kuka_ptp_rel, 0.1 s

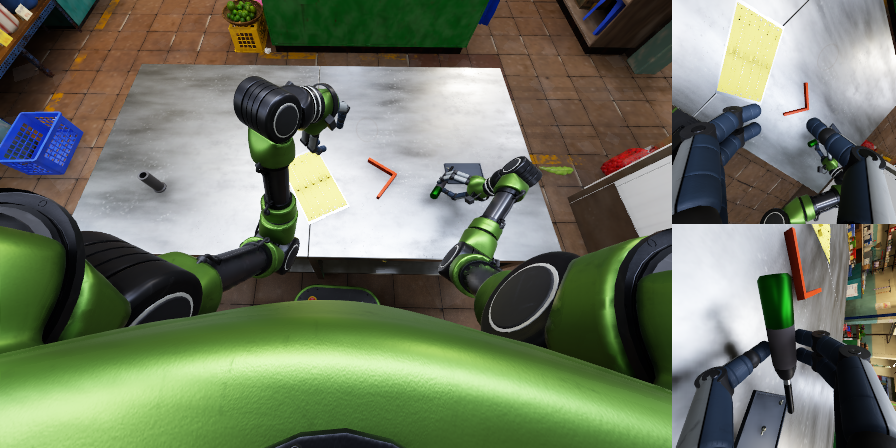R joints 34 19 77 18 -105 -85, 560 -365 820, 40 75 -53, 42 36 83, 23, tips 0 -22 145, 12 18 146, -12 19 146. L joints -20 19 143 16 -102 164, 491 42 1129, 35 -13 -93, 65 -68 34, 50, tips 0 34 145, 12 -33 146, -12 -33 146. Torso joints 597. Base. Camera 90 2 1577, 36 2 -93, 6 -100 0

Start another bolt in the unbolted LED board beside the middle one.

R: PTP_REL {A1 -0.34, A2 0.47, A3 -0.20, A4 -2.68, A5 0.58, A6 -3.39}
R: GRIP(8.2)
L: GRIP(49.9)
